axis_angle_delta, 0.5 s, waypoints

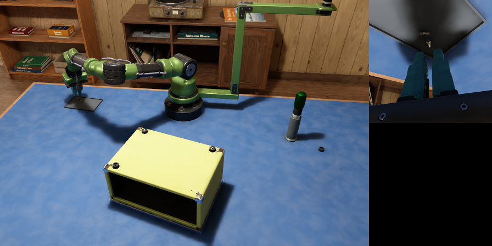R -25 -501 45, -25 -24 -94, 69 -72 0, 12. Camera 1140 166 814, -78 -11 -61, -13 99 -1

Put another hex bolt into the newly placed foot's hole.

position: -0.3 -0.3 -2.5
